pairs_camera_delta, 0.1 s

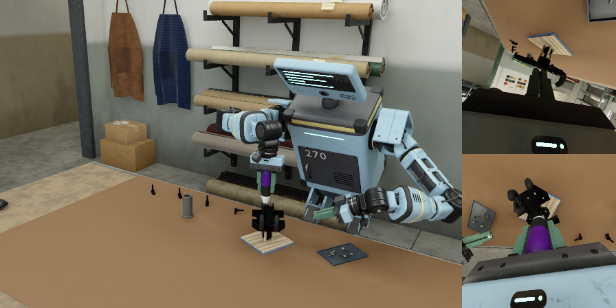R 123 119 1587, -2 96 29, -95 -11 29, 35. L 307 215 1592, -83 30 46, -31 44 -84, 4. Base. Camera 822, 2 -95 -31

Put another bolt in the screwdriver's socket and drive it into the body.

R: position x=+0 y=+7 z=+2 rotation rx=+0.2 ry=+0.0 rz=-0.2 grip=-34 | L: position x=-18 y=-13 z=-1 rotation rx=-3.4 ry=-1.0 rz=+13.8 grip=-4 | base forward=+0 left=+0 turn_left=+0.0
